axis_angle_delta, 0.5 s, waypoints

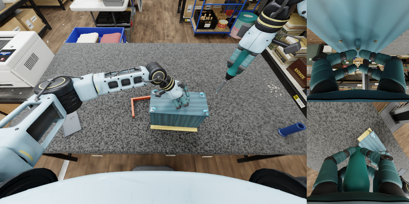R 454 -289 1157, 2 0 -100, -71 71 -1, 8, tips 21 -12 128, 19 13 129, -19 7 128, -19 -9 128. L 438 -156 968, -4 -67 -74, 100 -7 0, 3, tips 19 10 109, 19 -10 109, -19 -9 109, -19 9 109. Base. Head 0 58. Camera 124 -2 1456, 53 0 -85, 0 -100 0

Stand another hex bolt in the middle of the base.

right position: 0.0 0.0 0.1; rotation: -0.71 -0.03 -0.70 0.8; gripper: 0.0; thumb: -0.3 2.2 -1.2; index: 0.0 -3.4 -2.2; middle: 0.0 -2.8 -2.1; ring: 0.0 3.0 -2.1
left position: 0.0 0.5 1.0; gripper: 0.4; thumb: 0.0 0.0 0.0; index: 0.0 -0.1 0.0; middle: 0.0 0.0 0.0; ring: 0.0 0.0 0.0
base: 0.0 0.0 0.0
